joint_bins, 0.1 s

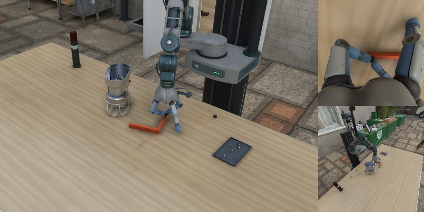R joints 64 -90 44 103 0 32 53, 484 28 14, 0 0 -100, 89 -45 0, 7, tips 0 -13 128, 112 0 148, 0 14 128, -117 0 144. Torso joints 583. Base. Camera 1530 742 888, -68 -49 -54, -60 80 3

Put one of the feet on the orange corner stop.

128 128 128 128 128 128 128 6 128 128 128 128 128 128 128 128 128 128 128 128 128 128 128 128
